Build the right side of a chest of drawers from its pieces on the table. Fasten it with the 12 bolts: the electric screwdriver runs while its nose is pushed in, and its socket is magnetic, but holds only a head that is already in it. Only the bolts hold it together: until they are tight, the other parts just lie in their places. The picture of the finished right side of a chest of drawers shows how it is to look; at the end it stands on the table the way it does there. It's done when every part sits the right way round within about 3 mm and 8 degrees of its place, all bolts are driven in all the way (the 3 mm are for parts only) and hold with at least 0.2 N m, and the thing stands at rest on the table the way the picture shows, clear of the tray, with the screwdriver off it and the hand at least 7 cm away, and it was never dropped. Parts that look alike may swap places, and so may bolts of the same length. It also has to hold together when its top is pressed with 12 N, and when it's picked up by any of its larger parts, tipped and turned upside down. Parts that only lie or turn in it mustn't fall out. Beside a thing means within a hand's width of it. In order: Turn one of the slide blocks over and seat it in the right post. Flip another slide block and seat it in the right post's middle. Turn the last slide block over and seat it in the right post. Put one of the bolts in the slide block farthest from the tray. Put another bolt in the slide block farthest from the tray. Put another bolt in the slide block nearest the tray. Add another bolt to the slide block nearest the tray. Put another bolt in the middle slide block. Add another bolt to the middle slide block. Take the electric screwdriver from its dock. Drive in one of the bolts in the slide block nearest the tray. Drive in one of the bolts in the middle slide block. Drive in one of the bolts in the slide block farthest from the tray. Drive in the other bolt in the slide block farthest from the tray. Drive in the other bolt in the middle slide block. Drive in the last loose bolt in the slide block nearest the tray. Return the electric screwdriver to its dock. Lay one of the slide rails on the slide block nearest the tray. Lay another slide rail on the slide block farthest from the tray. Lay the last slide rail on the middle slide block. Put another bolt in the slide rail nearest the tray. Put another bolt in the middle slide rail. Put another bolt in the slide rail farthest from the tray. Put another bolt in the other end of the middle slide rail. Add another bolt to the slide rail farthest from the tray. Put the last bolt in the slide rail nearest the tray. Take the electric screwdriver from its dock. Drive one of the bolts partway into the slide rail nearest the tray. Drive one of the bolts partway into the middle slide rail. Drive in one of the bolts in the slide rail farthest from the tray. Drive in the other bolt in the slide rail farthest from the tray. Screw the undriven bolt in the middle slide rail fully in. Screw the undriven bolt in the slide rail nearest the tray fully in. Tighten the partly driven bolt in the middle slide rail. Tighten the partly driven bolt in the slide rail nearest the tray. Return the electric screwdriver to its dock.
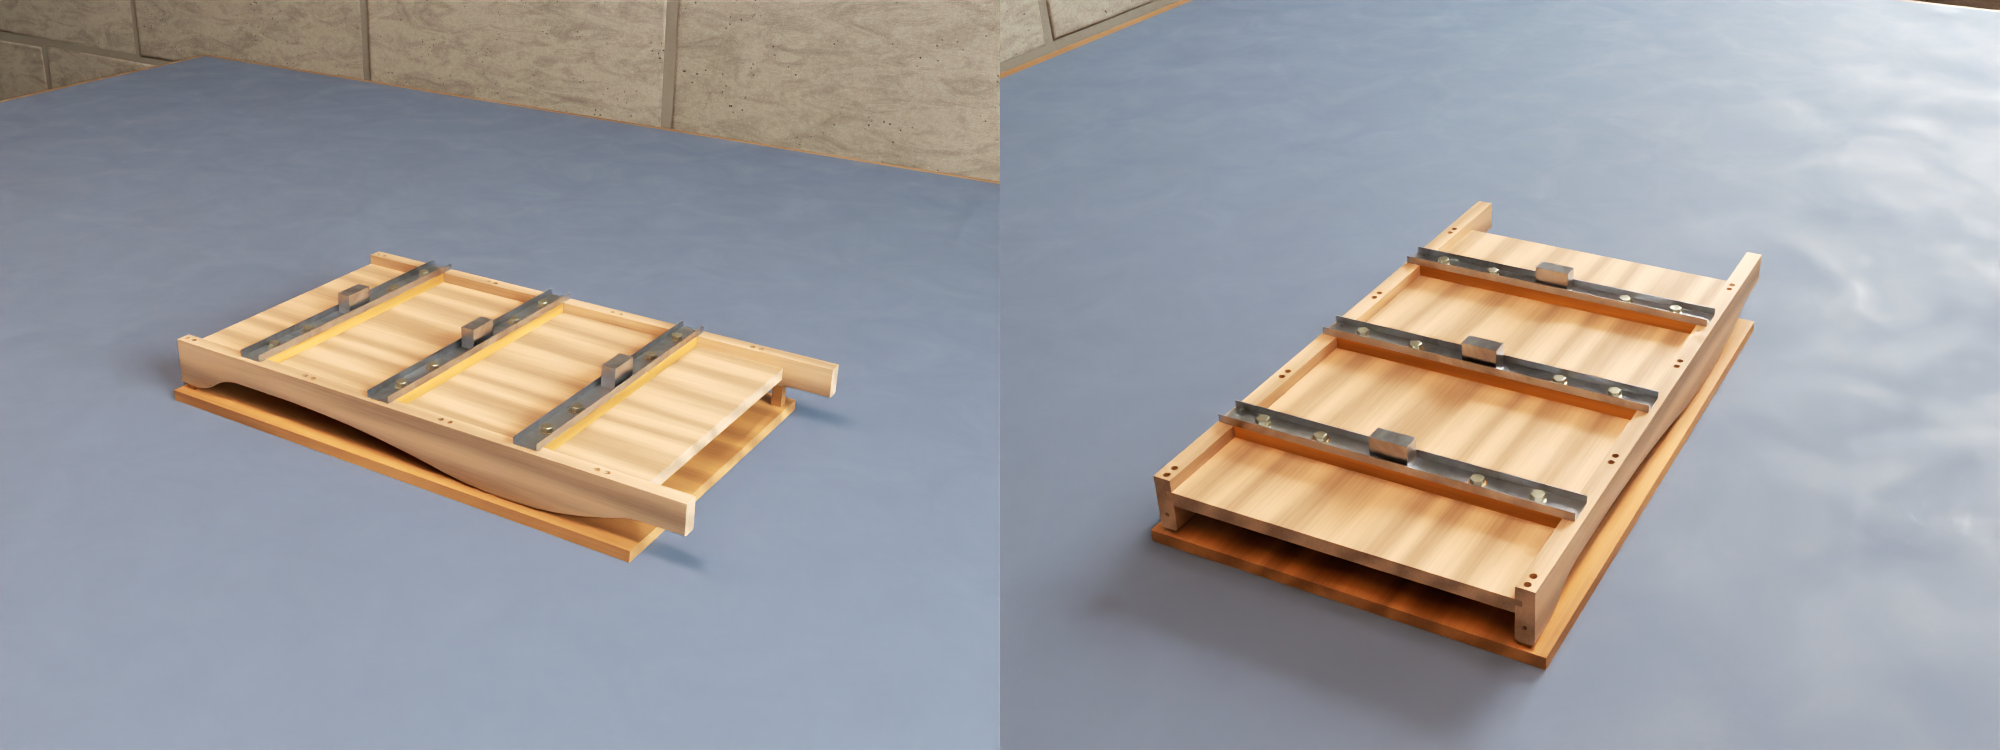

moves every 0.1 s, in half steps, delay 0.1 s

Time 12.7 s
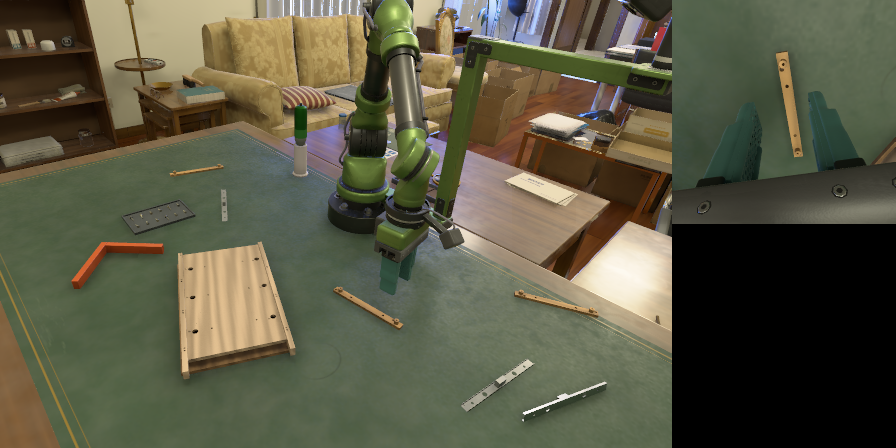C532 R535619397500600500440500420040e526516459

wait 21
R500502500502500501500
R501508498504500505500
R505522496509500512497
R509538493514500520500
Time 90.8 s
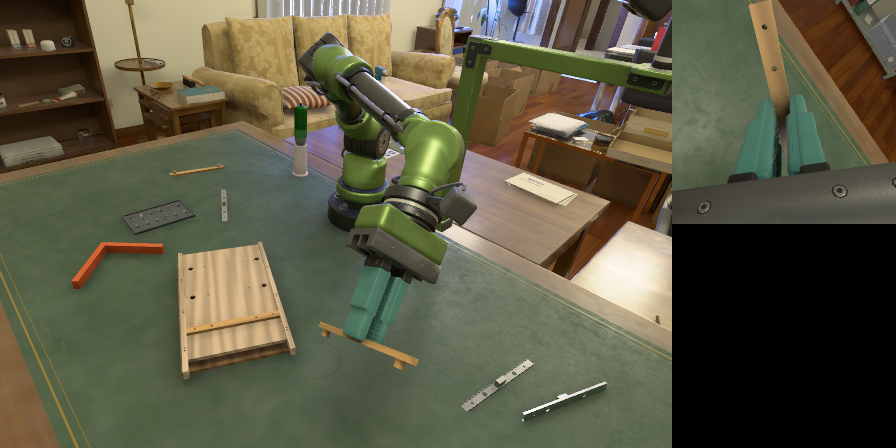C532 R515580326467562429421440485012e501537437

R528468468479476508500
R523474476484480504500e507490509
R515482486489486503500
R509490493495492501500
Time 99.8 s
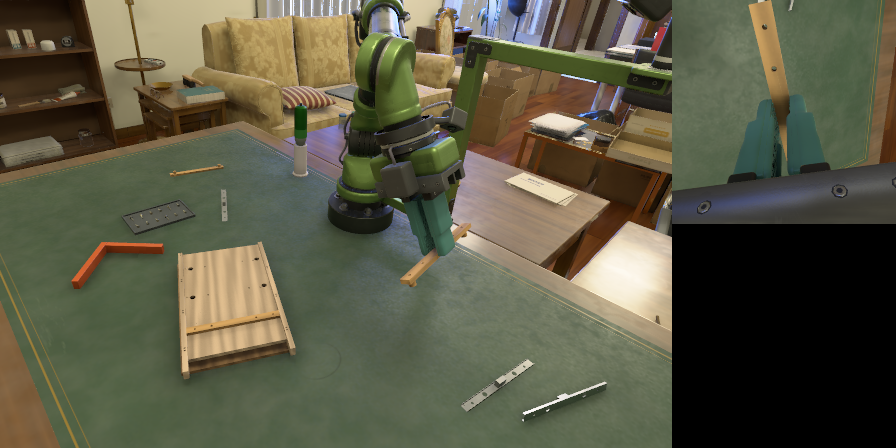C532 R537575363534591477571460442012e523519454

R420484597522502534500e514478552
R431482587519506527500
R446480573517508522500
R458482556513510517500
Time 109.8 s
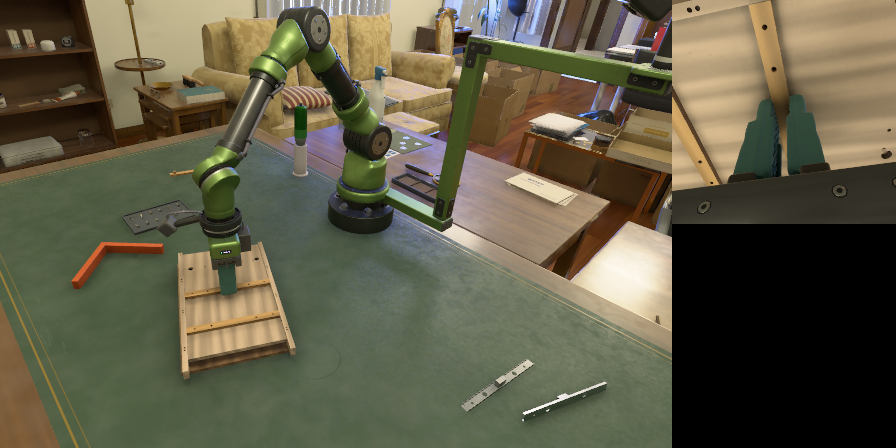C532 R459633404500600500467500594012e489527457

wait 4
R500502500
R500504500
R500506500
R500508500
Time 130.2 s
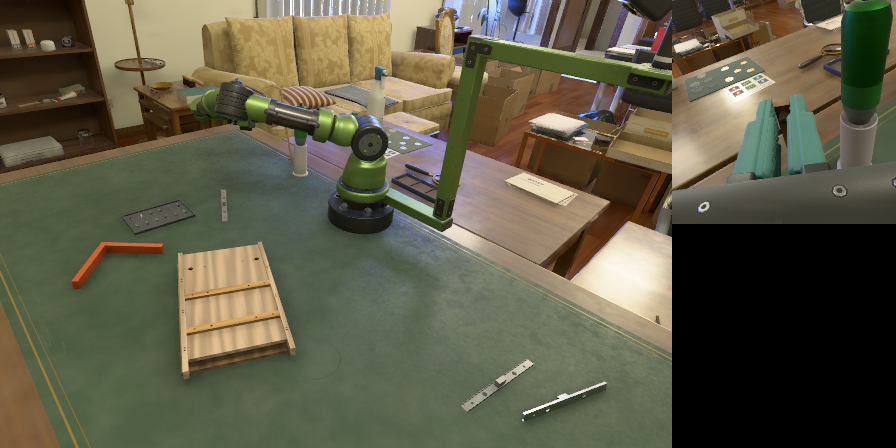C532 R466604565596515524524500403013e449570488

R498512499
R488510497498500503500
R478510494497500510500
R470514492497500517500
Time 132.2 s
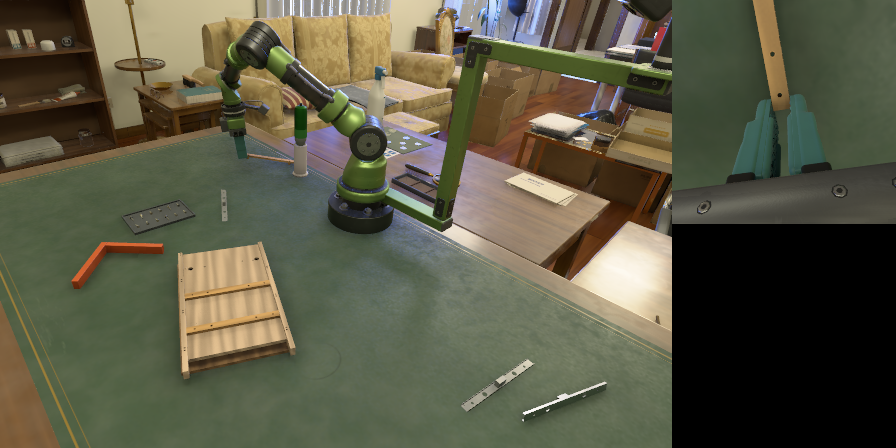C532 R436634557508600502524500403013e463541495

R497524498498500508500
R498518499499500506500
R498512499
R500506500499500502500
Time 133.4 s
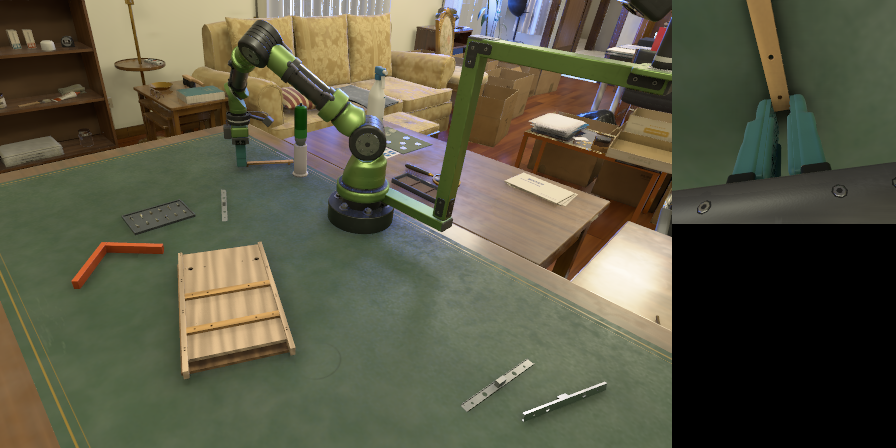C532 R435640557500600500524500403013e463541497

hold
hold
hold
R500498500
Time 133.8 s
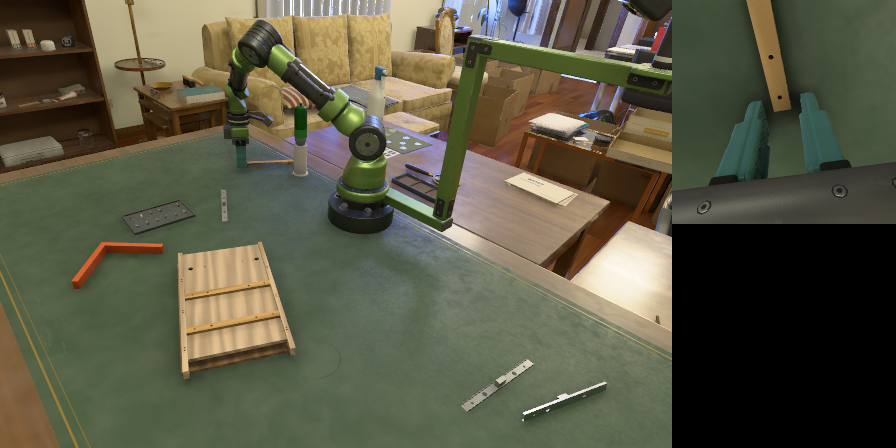C532 R435640557500600500524500403029e463541497

R500492500
R508480502
R519468504
R536462510
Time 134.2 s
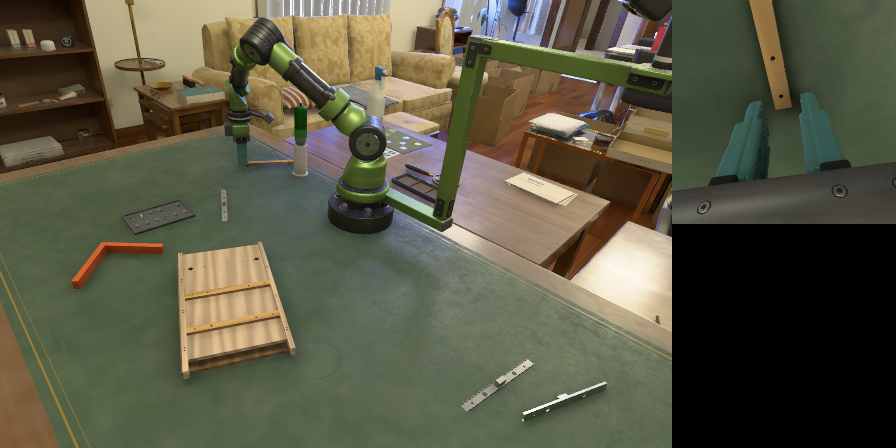C532 R436636557500600500524500403029e464539497

R556462515
R569468517e531468502
R573480517
R561492515
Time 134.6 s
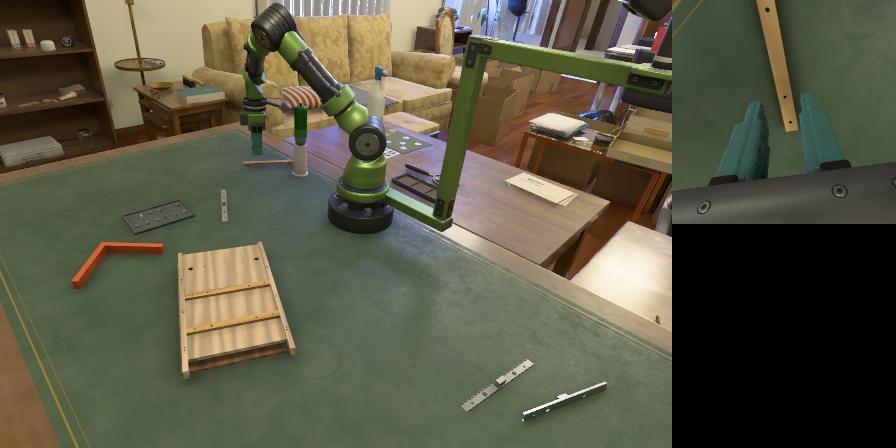C532 R449629560499600500524500403029e471532498

R541500510
R520502505
hold
hold
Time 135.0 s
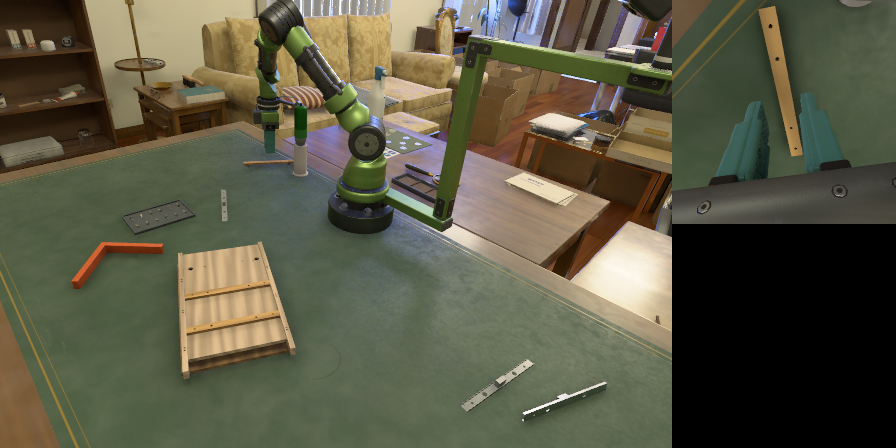C532 R456629562499600500524500403029e474529499

hold
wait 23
R500508500
R498518499500500500497
R497530498500500500507
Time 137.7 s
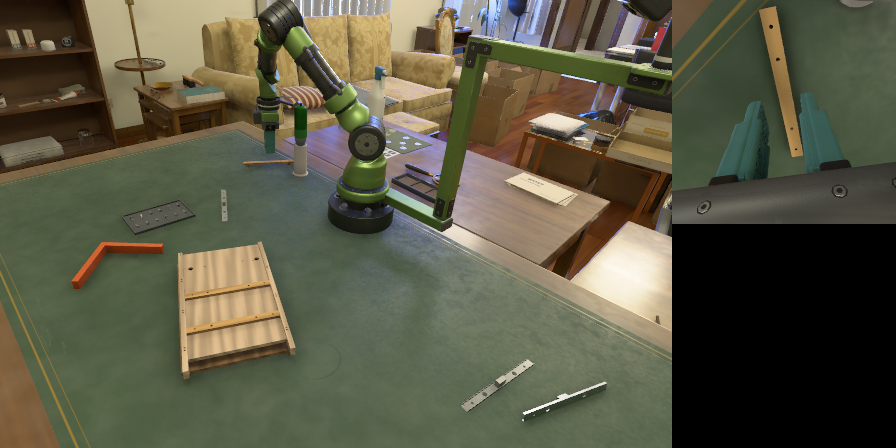C532 R456629562500600500524500403029e474529500

R495538497
R497534498
R498524499
R500516500
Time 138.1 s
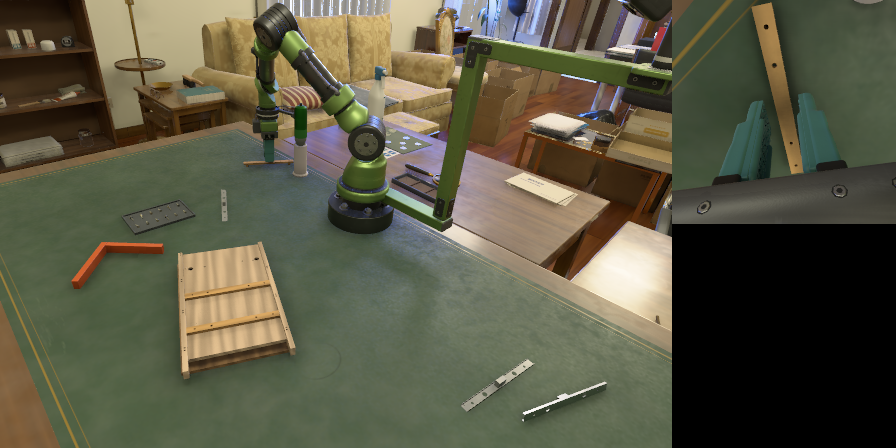C532 R455636562500600500524500403026e471533502

R500510500
hold
hold
R500500500500500500475
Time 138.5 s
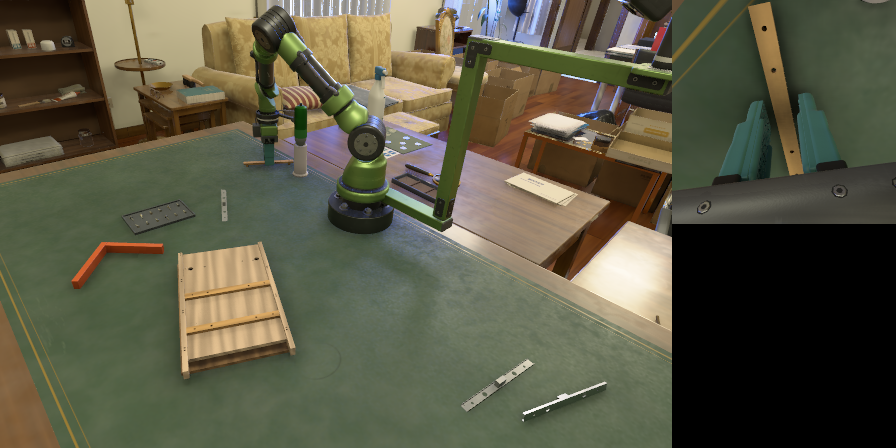C532 R455639562500600500524500403026e470534502

hold
hold
hold
hold
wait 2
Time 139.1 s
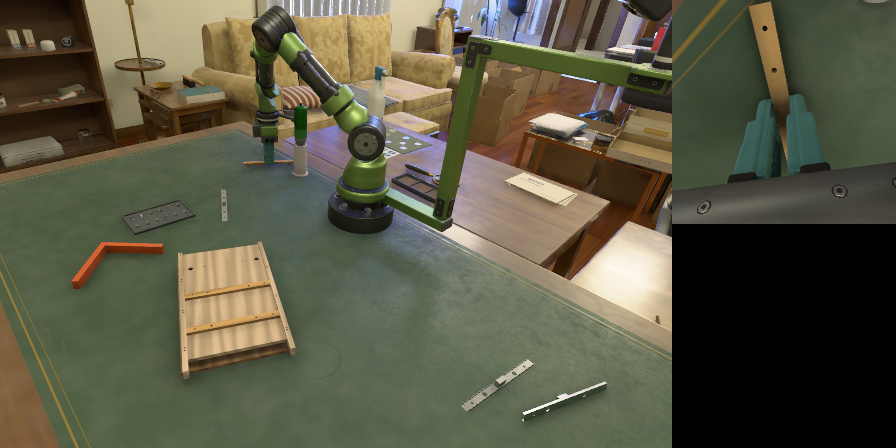C532 R455639562500600500524500403012e470534502

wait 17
R500498500
R500492500
R500478500
R500456500
R500434500e523474476
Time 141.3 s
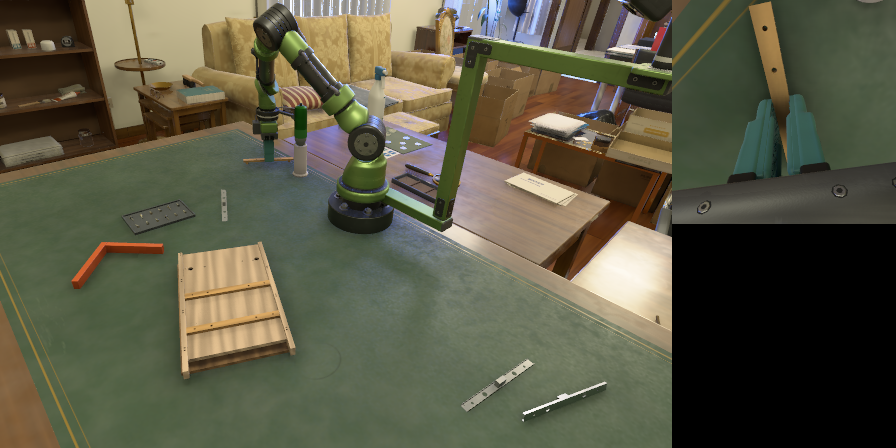C532 R455635562500600500524500403012e471533502

R500414500
R498400499
R498396499
R494404490
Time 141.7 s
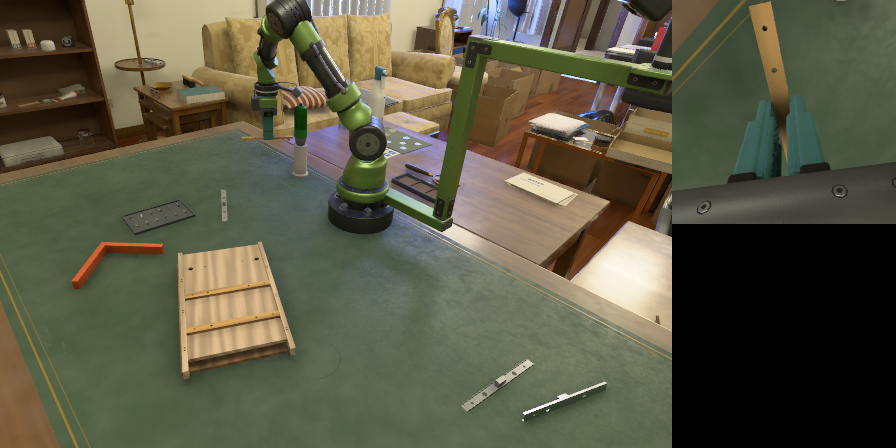C532 R455616562499600500524500403012e479525497

R484422468e535476467
R472442444
R458462425
R451478413
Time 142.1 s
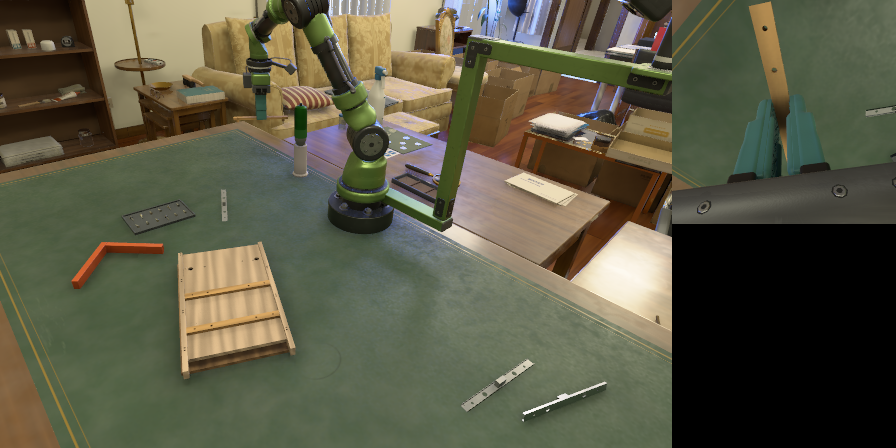C532 R451600553499600500524500403012e488519490

R451488406
R453496405e516498456
R456502405
R462506403
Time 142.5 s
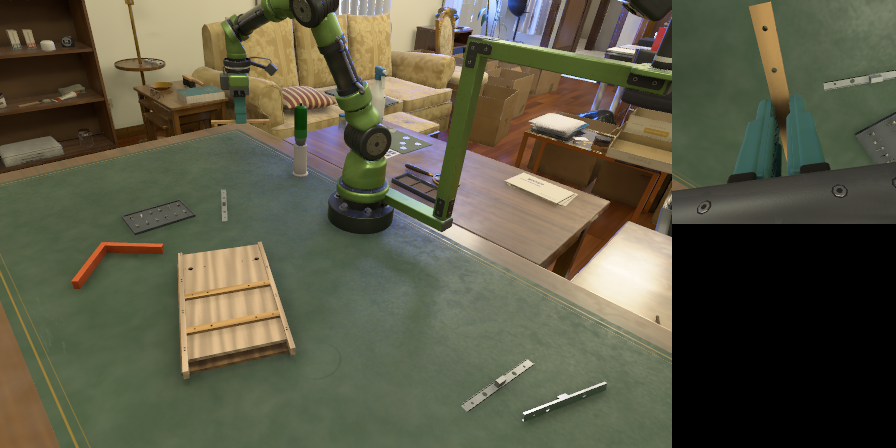C532 R440598532500600500524500403012e493517481

R465510401
R469512403500504500500e508506458
R474512410500512500500
R481512422500526500500
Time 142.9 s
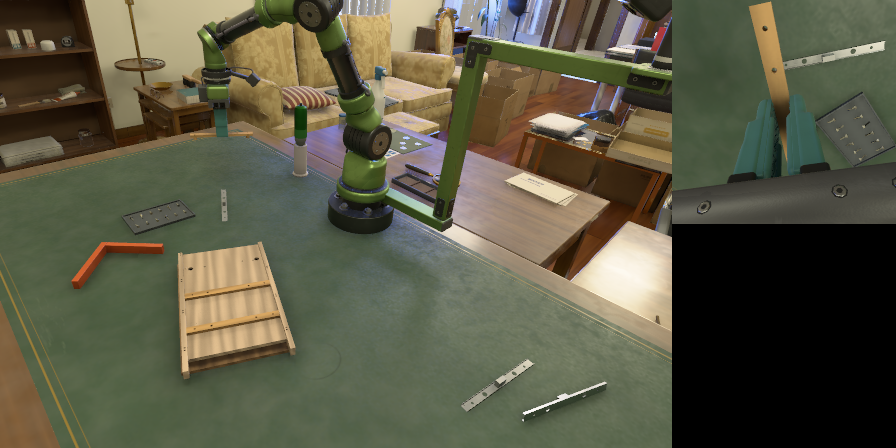C532 R433600511500600500522500402012e495518472

R488510433499540502500
R492510439497550501500
R494510443498554499500e498524448
R495510446500554500500
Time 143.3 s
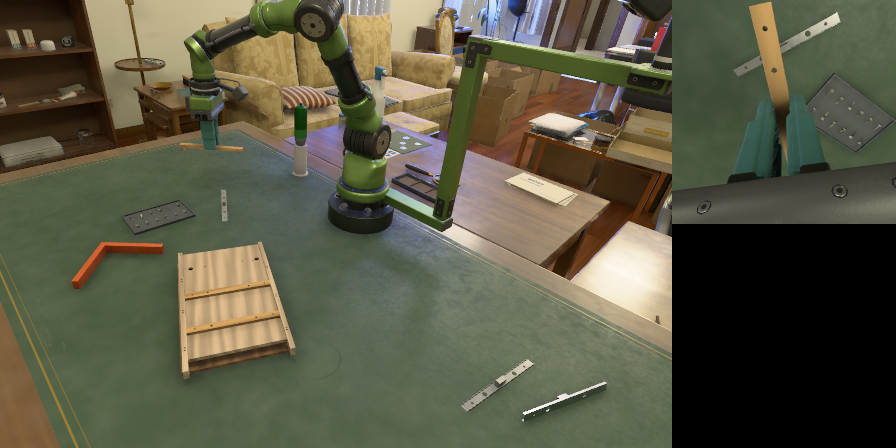C532 R430602496500600500490500401012e496521463

R496512447500556500500
R498512448500556500500
R499512446500556500500
R501512447500556500500e506536446
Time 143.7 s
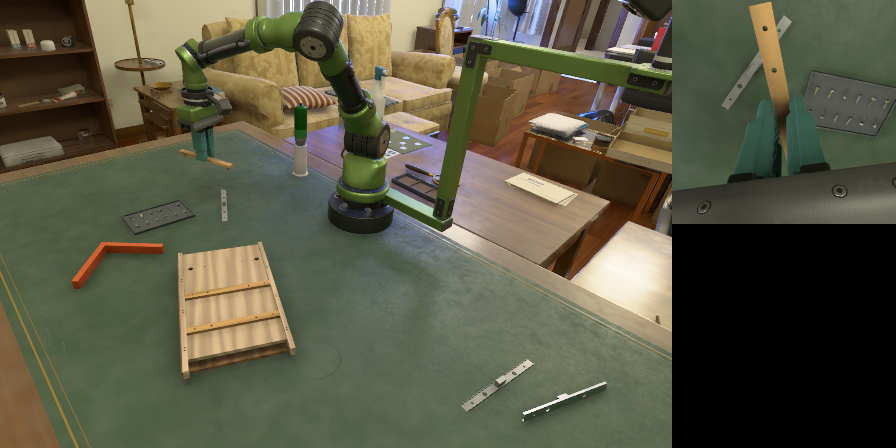C532 R430604485500600500450500414012e496527451

R504512446500556500500
R504512446499556502500
R505514445499554502500
R506514446498554499500
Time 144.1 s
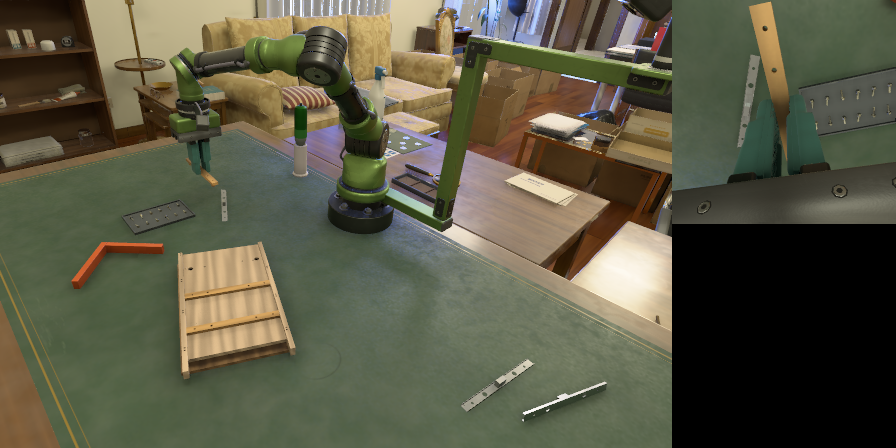C532 R430607474500600500421500438012e499535440

R508512447498556499500e514548453
R508512447500556500500
R510514448500556500500
R513516447500556500500
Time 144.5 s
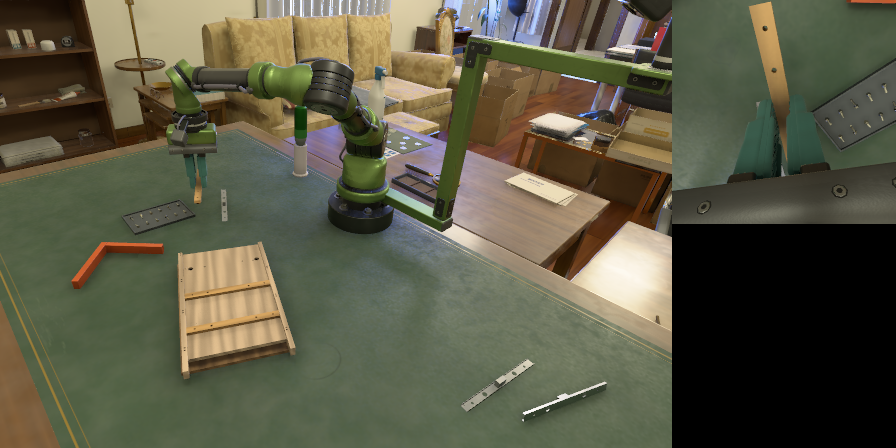C532 R432610461500600500402500481012e502545429

R514516448500554500500
R514514448500554500500
R517514447500556500500
R519514448500556500500
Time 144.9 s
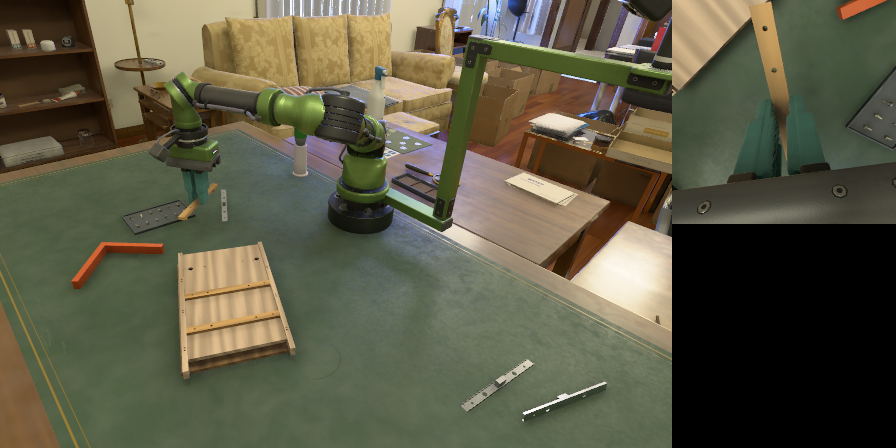C532 R435613449500600500403500524012e507555422

R516514449498556499500e521556475
R516514449498556499500
R518514450500556500500
R520514449500554500500
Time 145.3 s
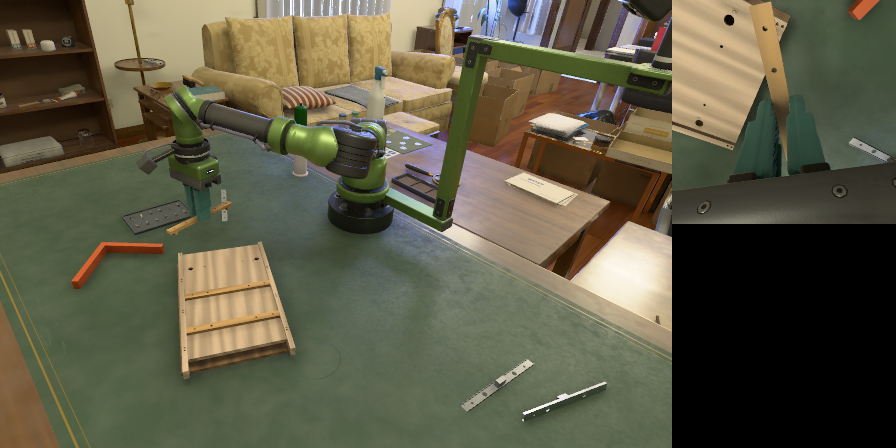C532 R439616438501600500422501562012e512567416

R520514449500554500500
R520514449500554500500
R520514449500548500500
R518512453500538500500
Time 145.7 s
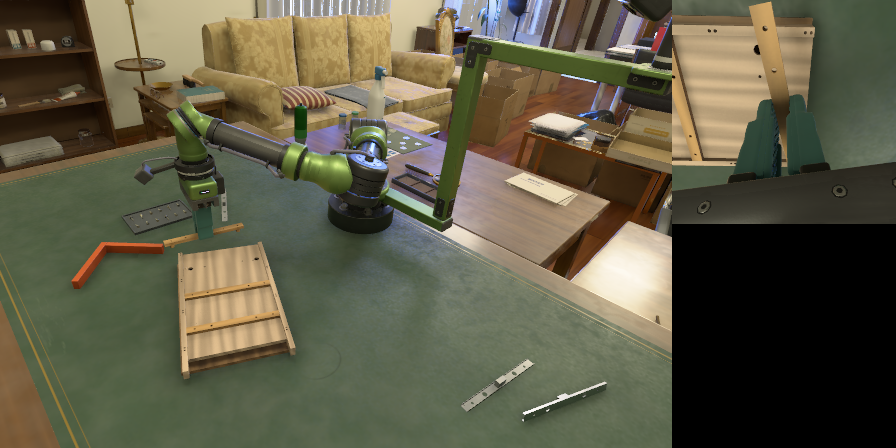C532 R444620426500600500453500588012e518578413

R513510461498524499500
R510506476498510499500
R504502489
R501500498500500500500
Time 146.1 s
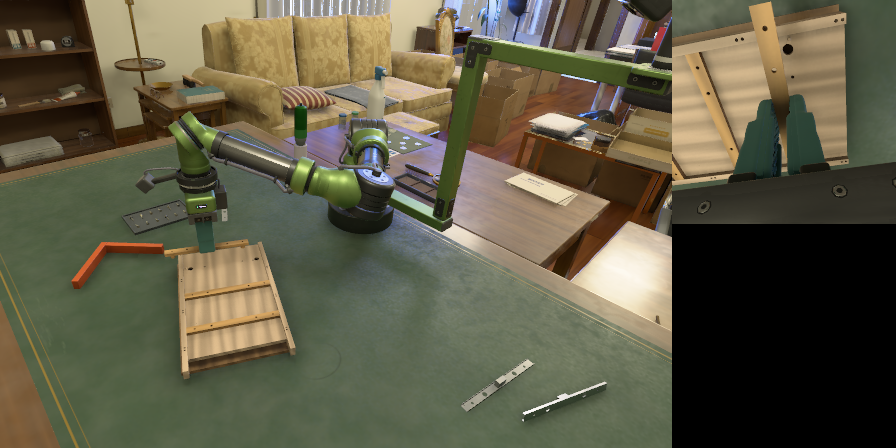C532 R447621419501600499467501594012e521583413

R500500500
hold
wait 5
Re504482500
Re511452504
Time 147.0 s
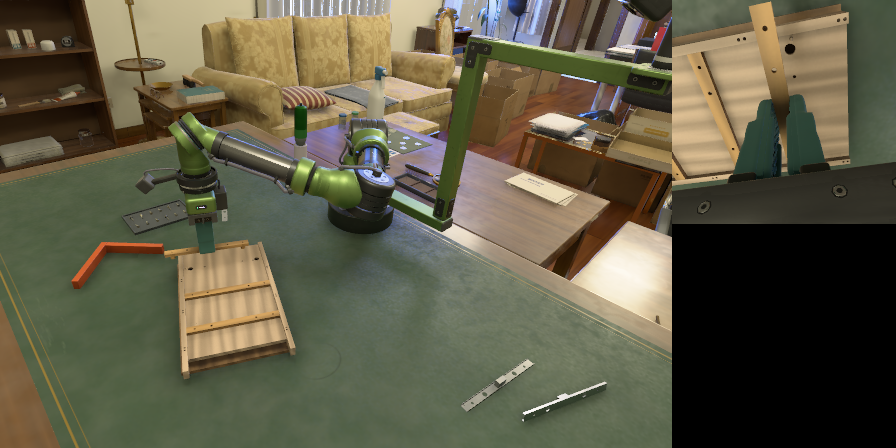C532 R447621419501600500467501594012e521584413

Re514432508
Re511424513
Re508422518
Re505420524
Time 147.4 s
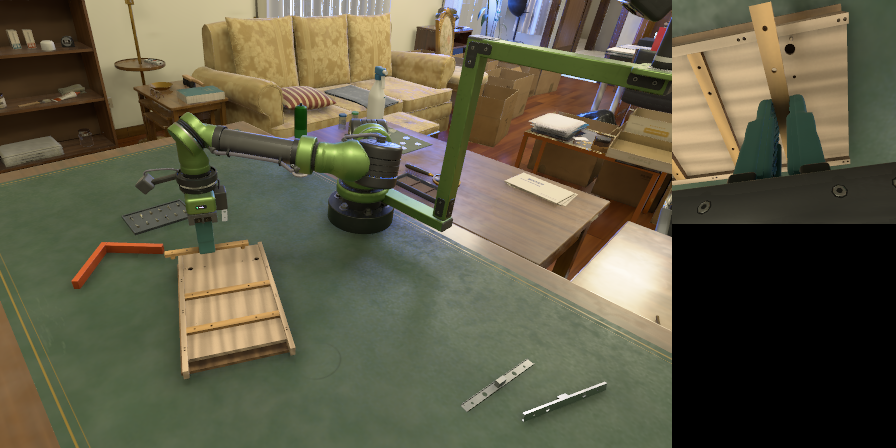C532 R447621419501600499467501594012e524570414

R499498502e499420530
Re494422534
Re489426538
R500500500e485430542
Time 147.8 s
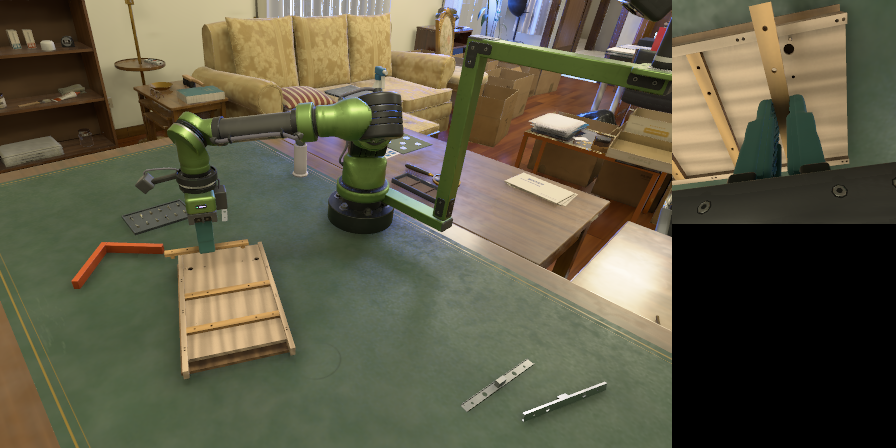C532 R447621419501600499467501594012e523553421

Re481434544
Re477438547
Re473444549
Re471450550
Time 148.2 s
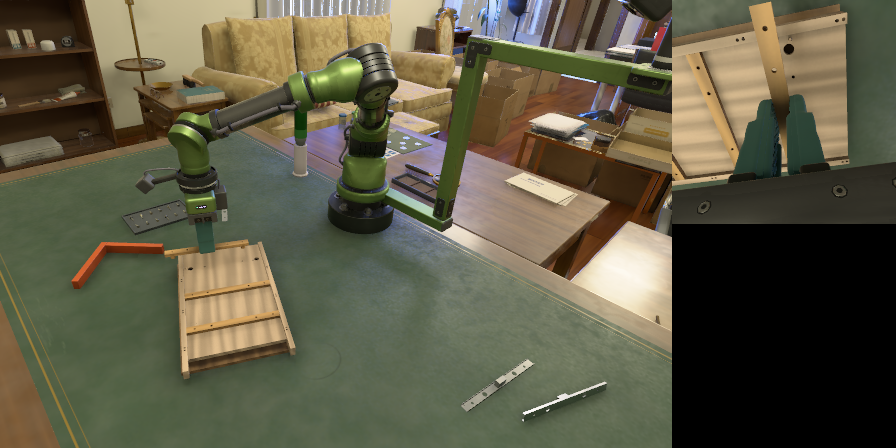C532 R447621419501600499467501594012e519538430

Re471456550
Re470464547
Re478476533
hold
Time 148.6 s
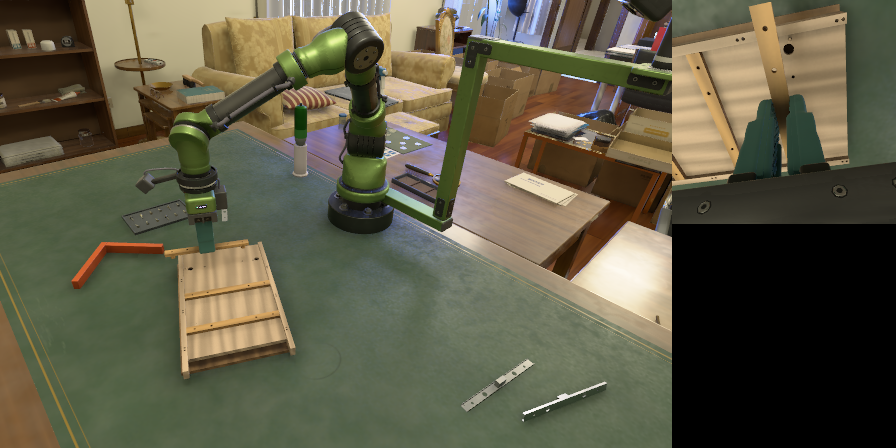C532 R447621419501600499467501594012e512529441

R501500498
hold
hold
hold
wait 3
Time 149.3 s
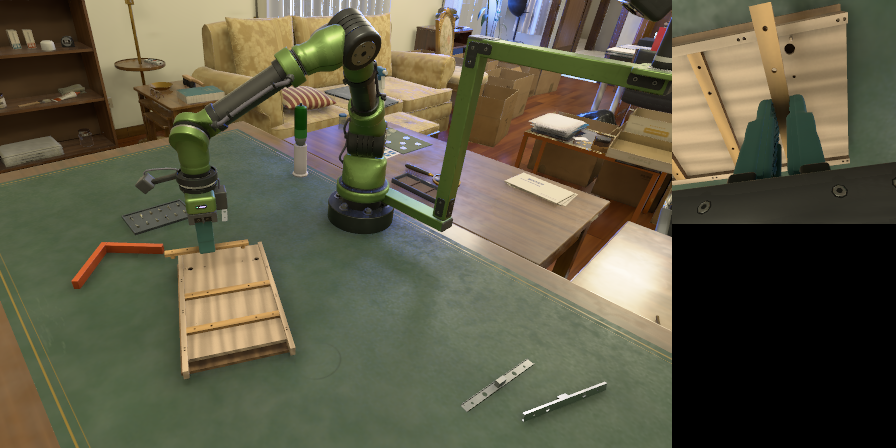C532 R447621419501600500467501594012e511528443

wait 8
R502502504497500501500
R506506506494500499500
R512514512489500496500
R518524517481500493500
R519528518479500492500
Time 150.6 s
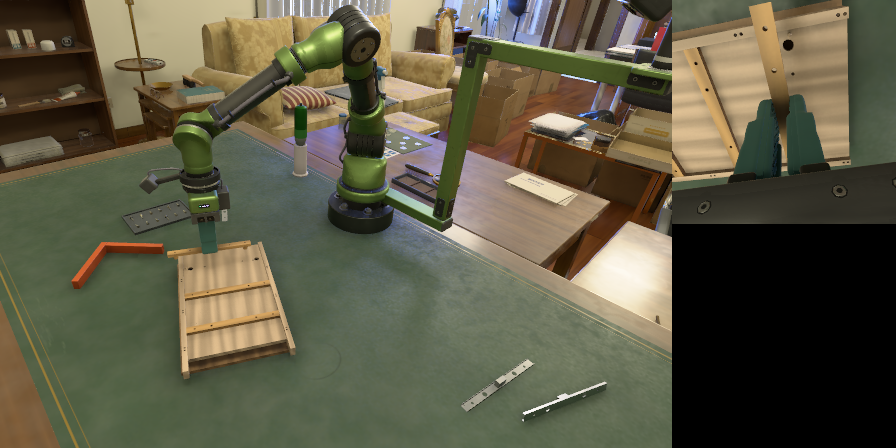C532 R448622420502600496467504594012e511526445

R518526517481500493500
R512522512486500496500
R506520506
R503514502498500499500
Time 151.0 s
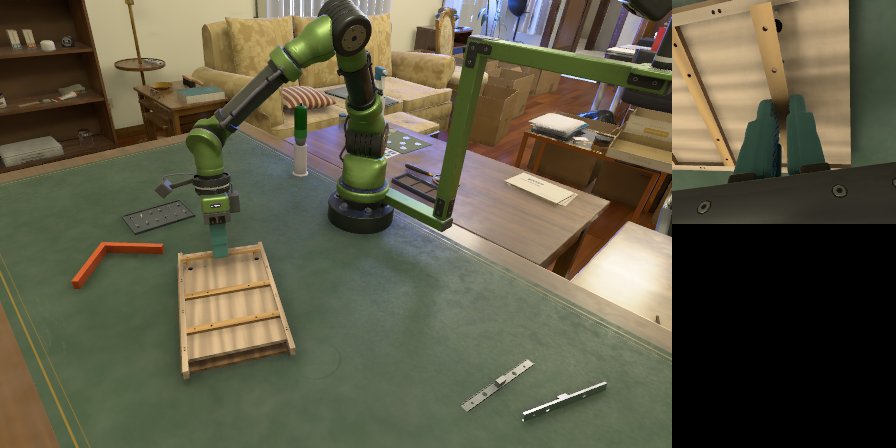C532 R452629424507598481467520592012e507524450

R500510500
R500508500
R500506500
R500506500
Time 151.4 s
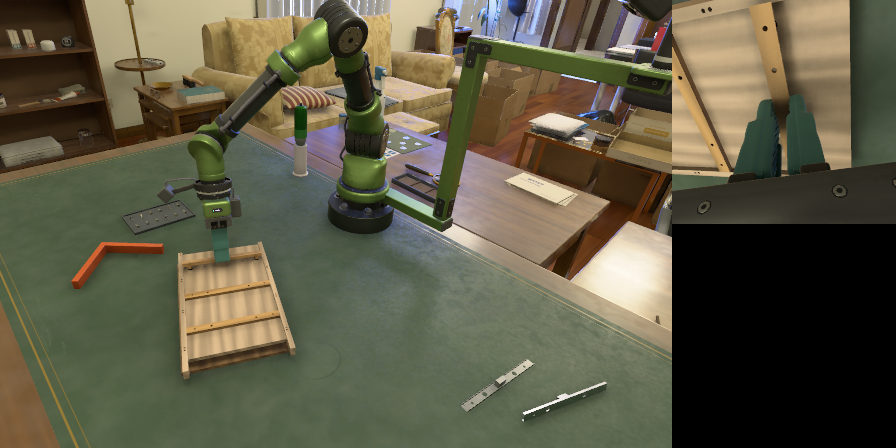C532 R452631424507598480468521592012e506525449

hold
R499502502
R499504502
R501504503
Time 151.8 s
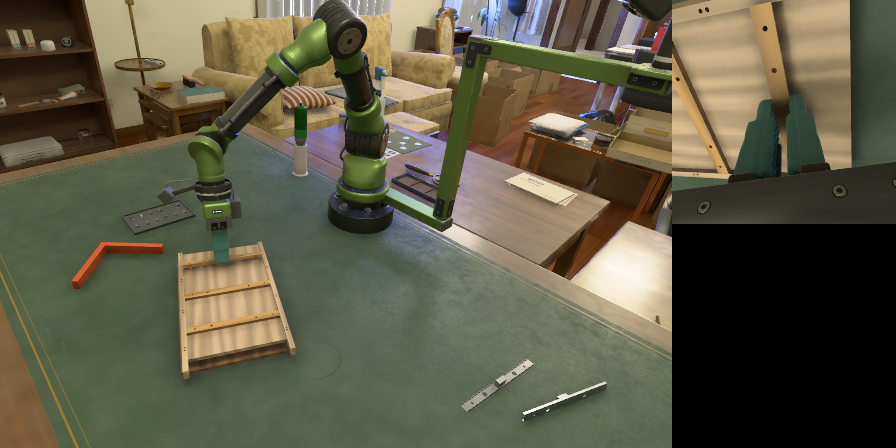C532 R452632424507598480468522592012e505525448

hold
hold
R502502504
hold
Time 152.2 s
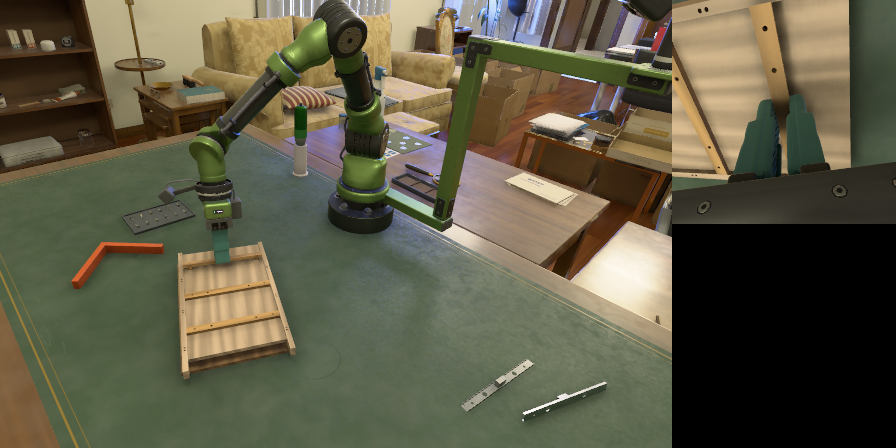C532 R452632425506598479467522592012e505525449

hold
R502502501
R500502500
R500502500504500500500
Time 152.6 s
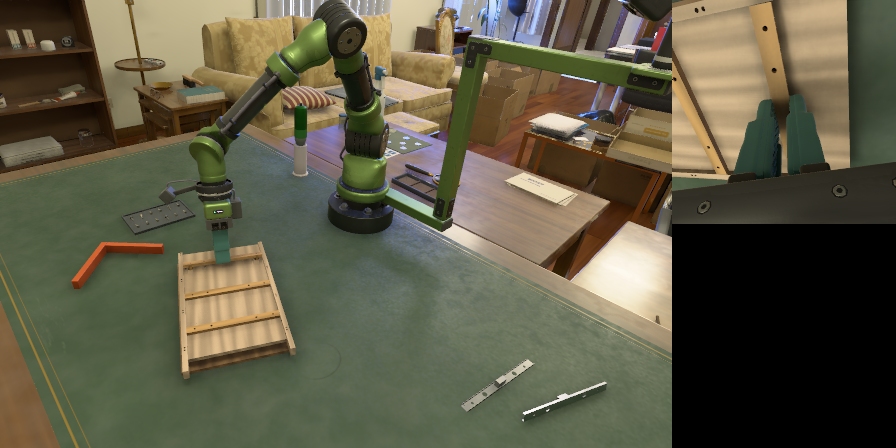C532 R452632425507598480468522592012e505525449

R498502499508500502500
R498502499513500505500
R501500498518500506500
R501500498519500507500
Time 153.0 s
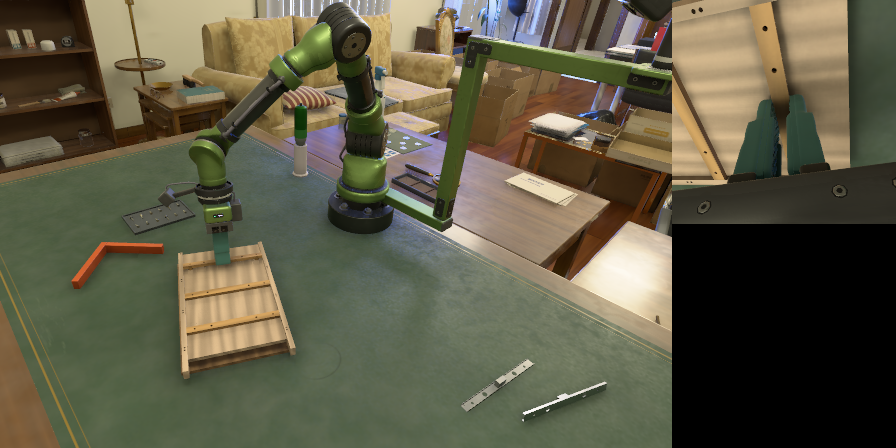C532 R452633425505599487467513594012e507526446

R501502498521500508500
R501502498515500506500
hold
hold
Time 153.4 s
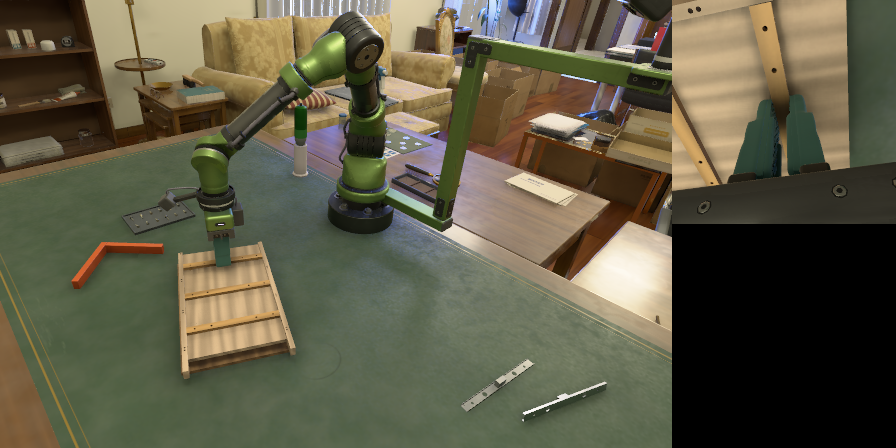C532 R452633424500600500467500594012e512529441

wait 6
R500502500
R500504500
R500506500
R500506500
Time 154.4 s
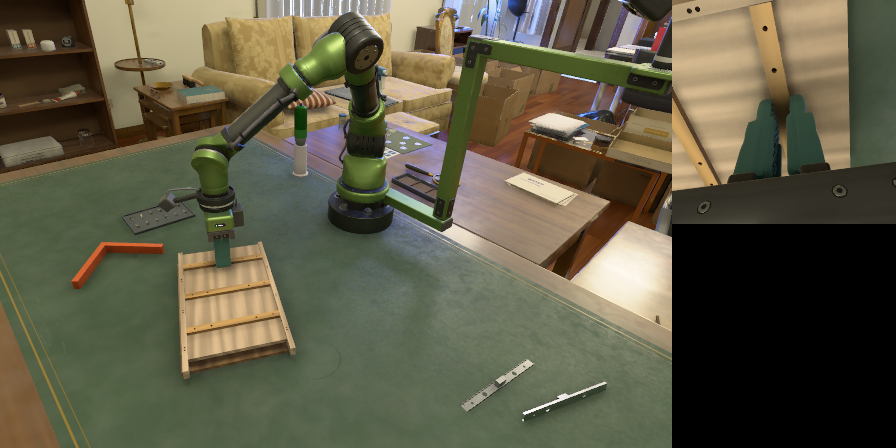C532 R452633424500600499467501594012e512529441

R500506500
R500506500500500500500
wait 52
R500506500500500500514
R500506500500500500512
hold
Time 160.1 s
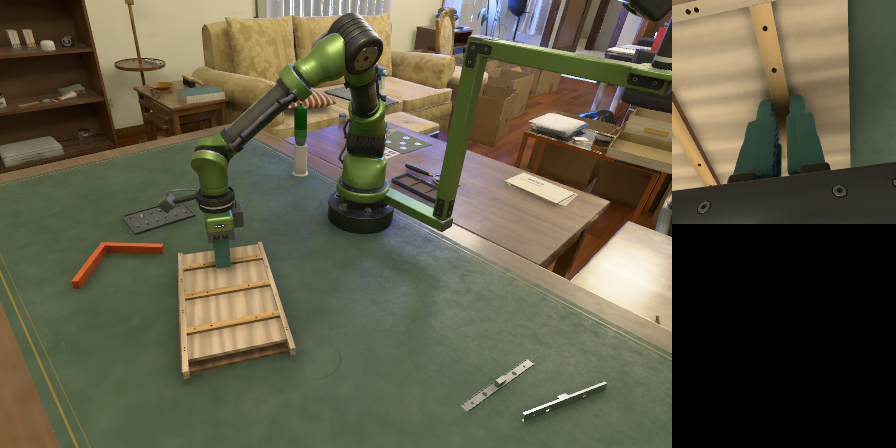C532 R452634424500600500467500594012e512529441

hold
hold
R499498502
R500492500
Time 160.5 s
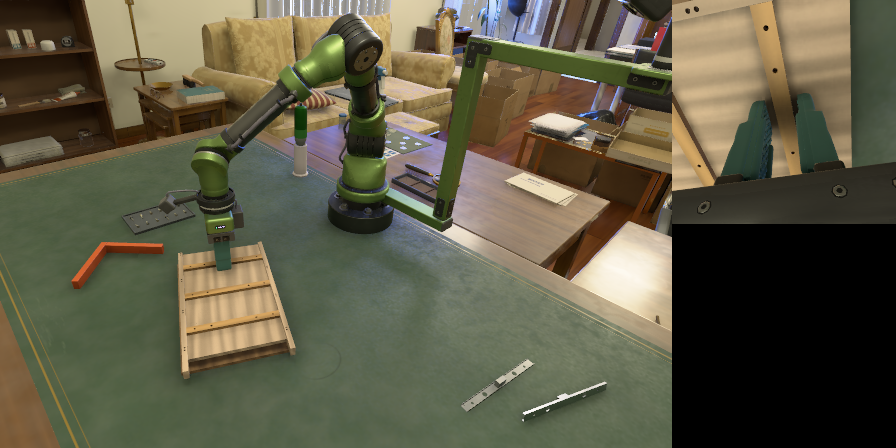C532 R452634424500600500467500594024e512529440

R494478503
R485464510500498500500
R467458520500492500500
R446462533500488500485
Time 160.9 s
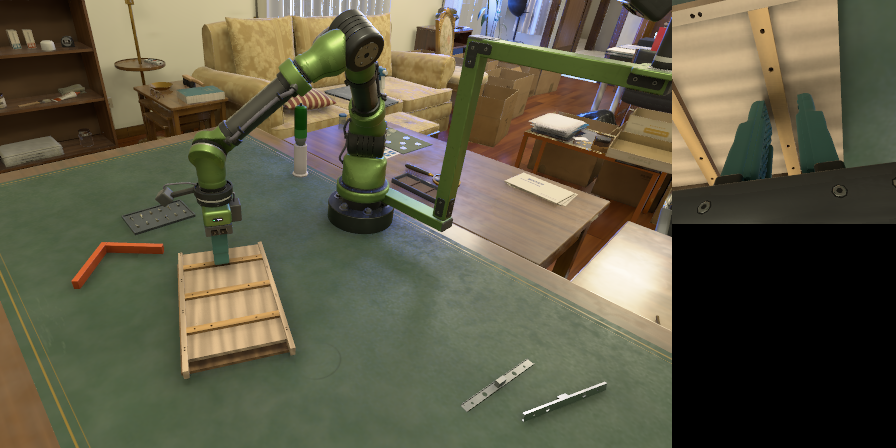C532 R451630425500600500466500594024e512527442

R429470546500484500500
R420480553500482500500
R415488557500480500500
R414496556500480500500
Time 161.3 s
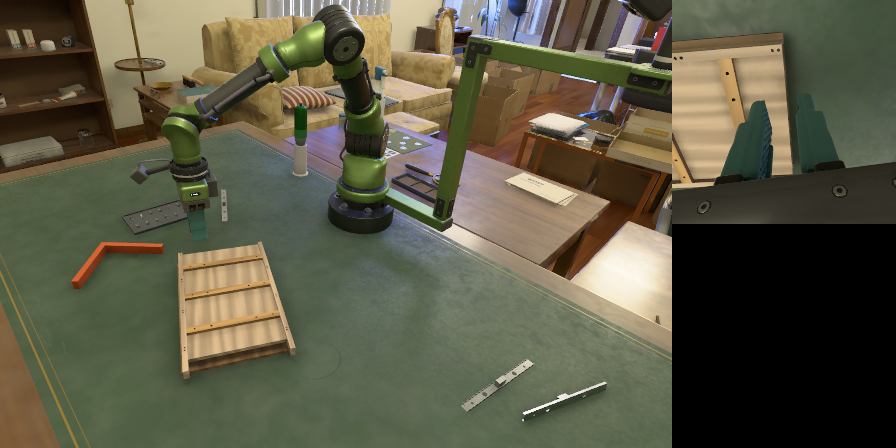C532 R436623434500600499456501590024e503527446

R414502556500480500500
R415506554499480502500
R418510554499482502500
R422512554500484500500
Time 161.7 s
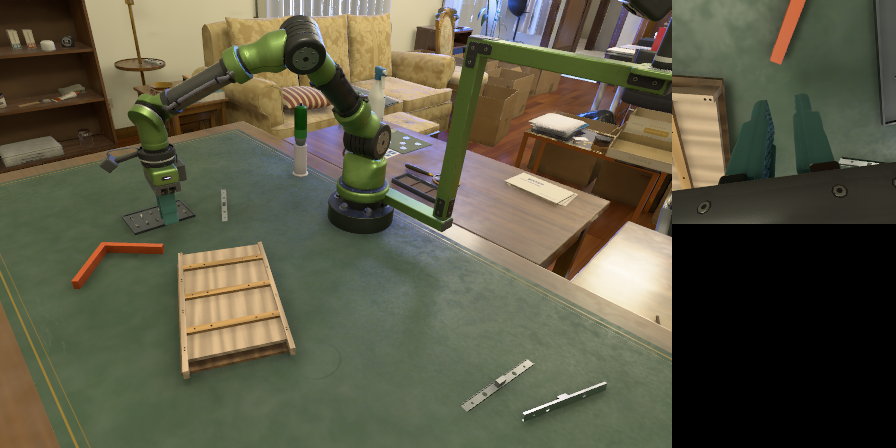C532 R417623447501600499442501582013e487533449

R438510542502486501500
R459508527501492503500
R476504514499496502500
hold
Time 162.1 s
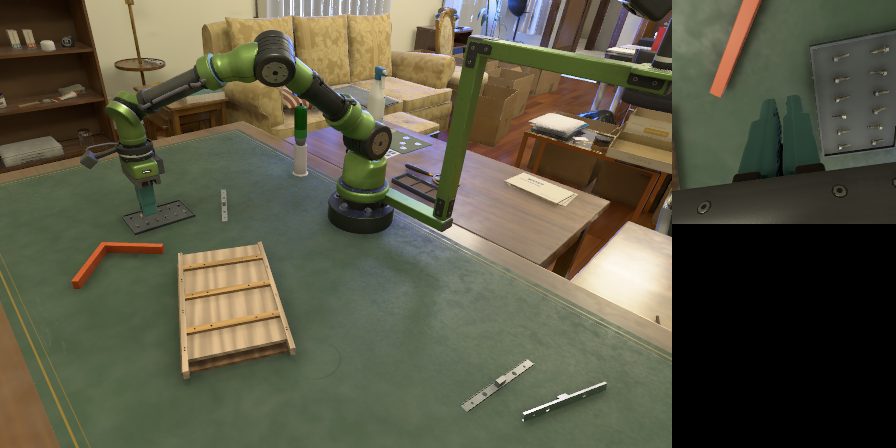C532 R404625456501600500435500576008e476540454

hold
hold
hold
hold
